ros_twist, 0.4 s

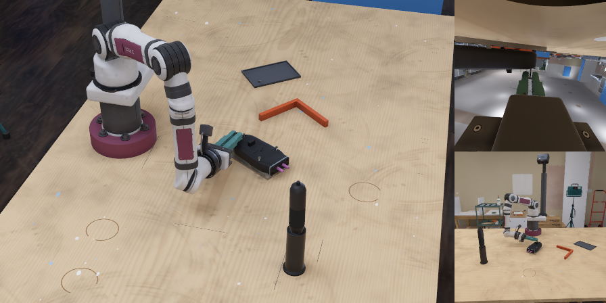R 296 9 56, 19 97 -17, -98 19 0, 6. Camera 686 -1460 1160, -21 77 -60, 96 26 -1

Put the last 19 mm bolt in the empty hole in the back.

twist: {linear: {x: 0.000, y: 0.000, z: -0.008}, angular: {x: 0.00, y: 0.00, z: 0.00}}
gripper: {position: 0.000}
